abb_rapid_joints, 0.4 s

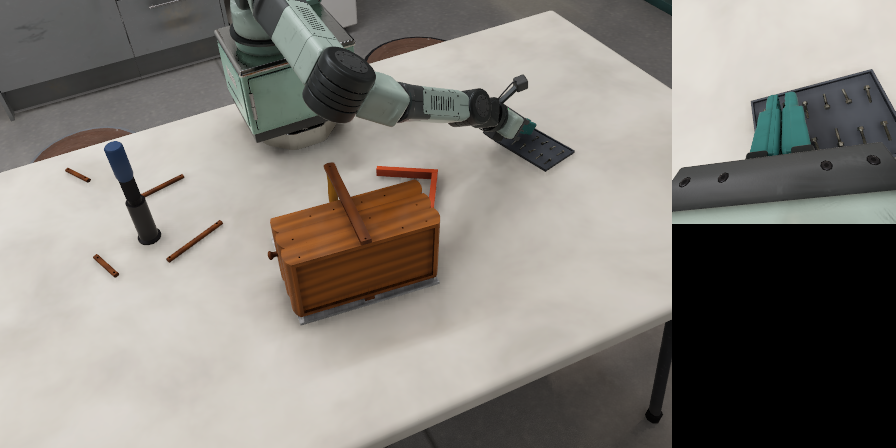R joints 3 96 59 102 46 -8 34, 299 447 31, -13 81 -57, 99 16 -1, 6. Camera 1240 -336 920, -67 22 -70, 38 92 -8
MoveAbsJ [2.6,96.1,59.2,101.6,45.5,-7.6,33.9], vmax, fine, tool0;
g_MoveTo 6.0;

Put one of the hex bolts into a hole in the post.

MoveAbsJ [12.6,89.8,58.4,108.4,55.0,-3.9,42.1], vmax, fine, tool0;
g_MoveTo 0.2;
